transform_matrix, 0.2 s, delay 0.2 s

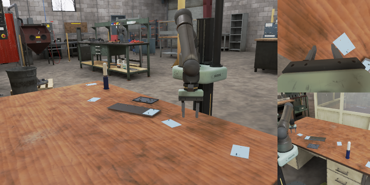R 518 426 812, 6 6 -100, 71 -71 1, 51. Base. Camera 1328 1113 1209, -58 -78 -26, -80 60 -3
matrix: 0.704 0.707 0.064 0.518 0.705 -0.707 0.056 0.426 0.085 0.006 -0.996 0.812; gripper: 0.051
base: 0.000 0.000 0.000

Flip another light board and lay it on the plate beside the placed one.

matrix: 0.489 0.871 0.037 0.528 0.869 -0.491 0.063 0.417 0.073 0.002 -0.997 0.836; gripper: 0.104
